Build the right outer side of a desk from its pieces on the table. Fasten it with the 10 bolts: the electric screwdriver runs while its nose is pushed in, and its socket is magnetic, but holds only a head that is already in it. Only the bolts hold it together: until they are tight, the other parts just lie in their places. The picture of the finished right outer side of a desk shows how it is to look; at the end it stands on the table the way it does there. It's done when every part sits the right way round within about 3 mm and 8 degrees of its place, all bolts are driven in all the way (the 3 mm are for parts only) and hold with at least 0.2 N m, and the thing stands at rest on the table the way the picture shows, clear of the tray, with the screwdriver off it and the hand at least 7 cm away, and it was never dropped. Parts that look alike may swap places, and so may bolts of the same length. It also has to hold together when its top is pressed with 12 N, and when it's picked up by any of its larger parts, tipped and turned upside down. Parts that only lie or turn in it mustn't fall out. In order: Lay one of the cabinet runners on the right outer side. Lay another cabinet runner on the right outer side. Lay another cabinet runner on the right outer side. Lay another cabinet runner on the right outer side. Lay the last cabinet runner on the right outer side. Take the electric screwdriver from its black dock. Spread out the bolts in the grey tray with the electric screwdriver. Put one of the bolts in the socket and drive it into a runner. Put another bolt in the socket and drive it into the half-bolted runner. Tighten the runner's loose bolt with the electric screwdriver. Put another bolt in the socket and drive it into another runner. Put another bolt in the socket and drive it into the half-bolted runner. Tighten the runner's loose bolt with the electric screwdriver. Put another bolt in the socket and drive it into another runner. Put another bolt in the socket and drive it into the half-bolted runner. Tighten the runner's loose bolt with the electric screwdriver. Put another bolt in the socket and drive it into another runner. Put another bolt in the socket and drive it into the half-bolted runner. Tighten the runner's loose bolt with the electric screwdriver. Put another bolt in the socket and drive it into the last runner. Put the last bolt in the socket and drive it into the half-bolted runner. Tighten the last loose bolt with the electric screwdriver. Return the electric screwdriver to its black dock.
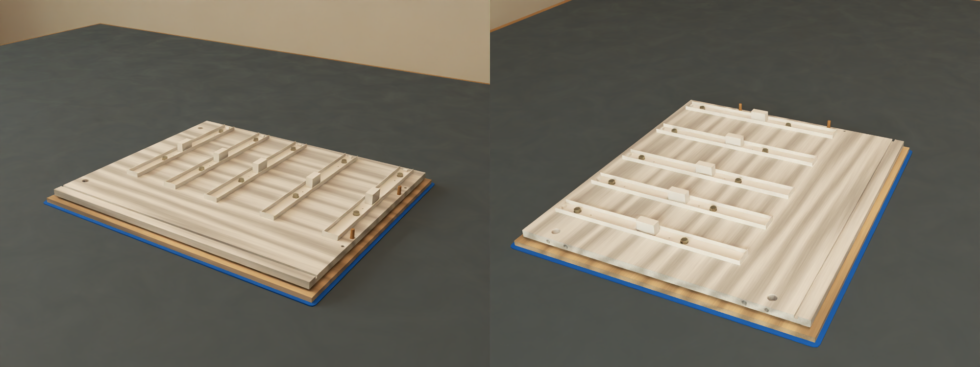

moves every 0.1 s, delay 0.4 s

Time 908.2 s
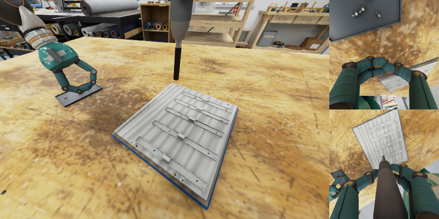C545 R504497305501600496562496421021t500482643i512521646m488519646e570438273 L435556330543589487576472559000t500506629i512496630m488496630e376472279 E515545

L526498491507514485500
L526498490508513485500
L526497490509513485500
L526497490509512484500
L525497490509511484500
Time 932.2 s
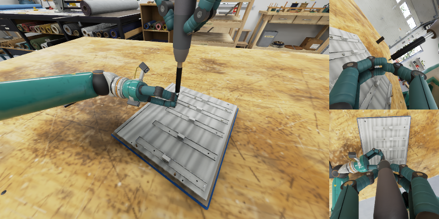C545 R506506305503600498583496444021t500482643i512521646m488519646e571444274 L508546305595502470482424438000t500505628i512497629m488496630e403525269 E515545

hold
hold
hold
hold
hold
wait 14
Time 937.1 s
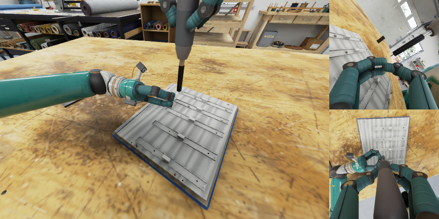C545 R507505305503600498583496444021t500482643i512521646m488519646e572443273 L504546306595505470485422439000t500505628i512497629m488496630e402524269 E515545

R539525483 L454503517489493528500
R533523486499500500500 L455504518489492528500
R521519492499500500500 L456505517490490527500t500500499i500499500m500501500
R510516496 L456506516491488527500t500502500i500498500m500499500
R503514498 L456507515492487526500t500506501i500493501m500494501
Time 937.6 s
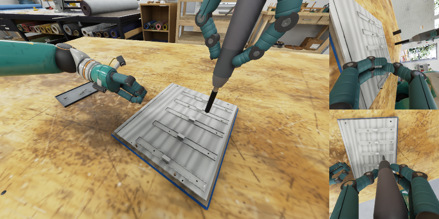C545 R527517297502600497583496444021t500482643i512521646m488519646e590447267 L483549313589537473523414455000t500505628i512497629m488496630e386507273 E515545

R501511498 L454506515492485526500t500503501i500496501m500496500
R500507499 L454506515494484526500t500505501i500495501m500495501
L455506515495483526500m500497500
R499500500 L457506515497482525500t500502500
L457506517498482525500t500501500i500498500m500498500
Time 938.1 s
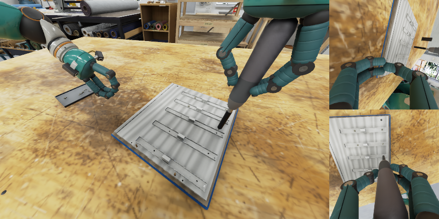C545 R535526293502600496583496444021t500482643i512521646m488519646e599453262 L459553321566572480569431479000t500508629i512493630m488493630e378486277 E515545

L457506517500481524500m500499500
L456507517501480523500e502486505
L458508515503481521500
L463510513504483519500
L474510509503488514500
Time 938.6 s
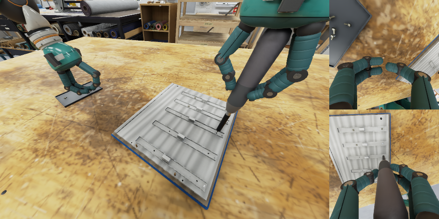C545 R534528293502600496583496444021t500482643i512521646m488519646e599454263 L434557330532594490595469511005t500512629i512490631m488489631e376474279 E515545

R500498499 L486512504502494508500
L495512501501498503500
L499511500
L500508500
L500504500
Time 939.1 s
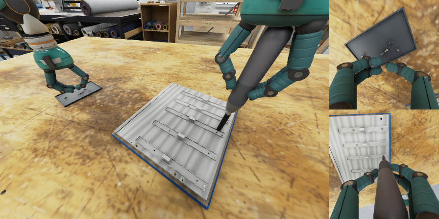C545 R534528293502600496583496444021t500482643i512521646m488519646e599454263 L414562337502600500593499538006t500512630i512489631m488489631e377470281 E515545

L500501500500500500500
hold
hold
hold
hold
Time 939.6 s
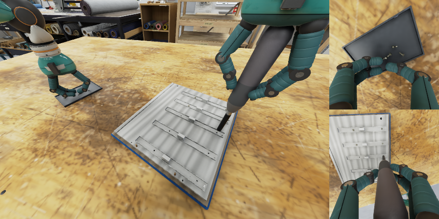C545 R535527293502600496583496444021t500482643i512521646m488519646e599454263 L414566337500600500592500539006t500512630i512489631m488489631e378472281 E515545

hold
hold
hold
hold
hold
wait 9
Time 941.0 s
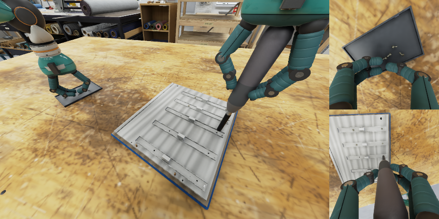C545 R534528293502600496583496444021t500482643i512521646m488519646e599454263 L414566337500600500592500539006t500512630i512489631m488489631e378472281 E515545

hold
hold
hold
hold
hold
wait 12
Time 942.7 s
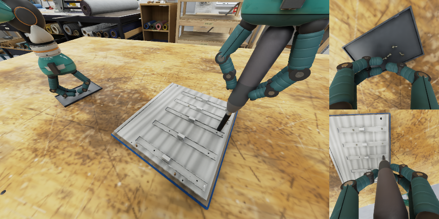C545 R535528293502600496583496444021t500482643i512521646m488519646e599454263 L414566337500600500592500539006t500512630i512489631m488489631e378472281 E515545

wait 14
Rm500483493
hold
hold
hold
hold
hold
hold
hold
hold
hold
hold
hold
hold
hold
R499500500
R499502501
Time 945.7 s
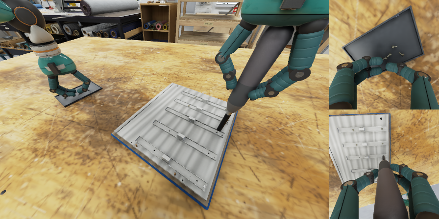C545 R535528293502600496583496444021t500482643i512521646m488518646e599454263 L414566337500600500592500539006t500512630i512489631m488489631e378472281 E515545

R500502501
R500501500
R500500500
hold
hold
R500500500
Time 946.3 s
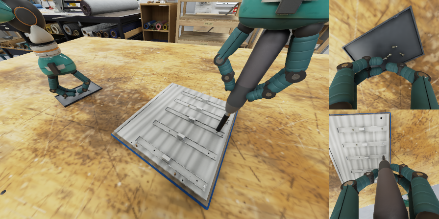C545 R534528293502600496583496444021t500482643i512521646m488518646e599455263 L414566337500600500592500539006t500512630i512489631m488489631e378472281 E515545

hold
hold
Re499496499
R500500499
hold
R500502499
